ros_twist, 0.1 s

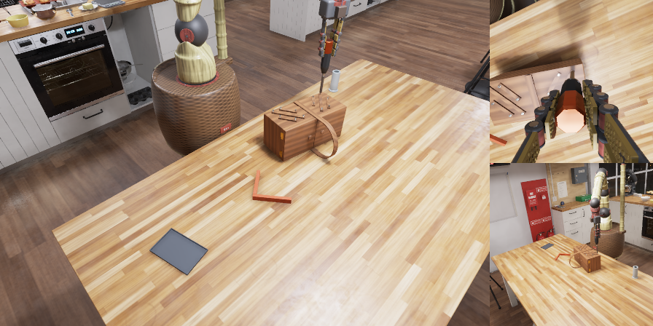R 444 316 1102, -2 -1 -100, 35 94 -2, 32. Base. Camera 1090 -684 1587, -55 49 -67, 68 73 -2

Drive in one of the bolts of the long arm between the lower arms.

twist: {linear: {x: -0.003, y: -0.004, z: -0.031}, angular: {x: 0.00, y: 0.00, z: 0.00}}
gripper: {position: 0.000}
cmd_vel: {linear: {x: 0.000, y: 0.000}, angular: {z: 0.00}}
